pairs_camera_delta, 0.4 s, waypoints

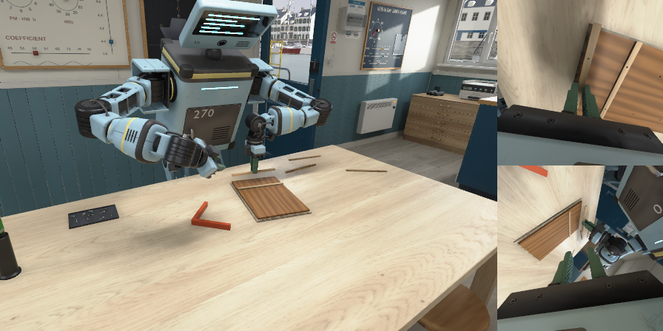R -97 -8 986, 39 14 91, -49 -81 33, 28. L 23 19 1315, -2 92 38, 38 36 -85, 10. Base. Camera 1321, 3 -93 -37

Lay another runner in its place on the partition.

R: position x=+0 y=+0 z=+0 | L: position x=-1 y=+20 z=+11 rotation rx=-1.0 ry=+1.6 rz=+1.1 grip=-10 | base forward=+0 left=+0 turn_left=+0.0
